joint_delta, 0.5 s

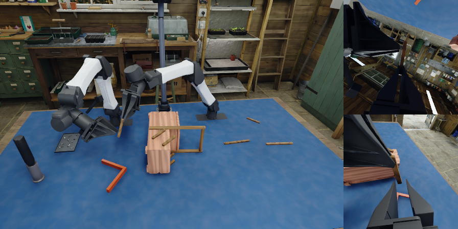R joints -20 10 98 64 32 79, 424 -255 220, 36 77 -53, 93 -23 29, 26. L joints 65 36 59 13 132 26, 408 -216 256, 91 -36 -22, 31 92 -23, 7. Camera 1113 -134 744, -82 14 -55, 15 99 2

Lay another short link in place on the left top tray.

R480498412622493394502 L483447551542500363493
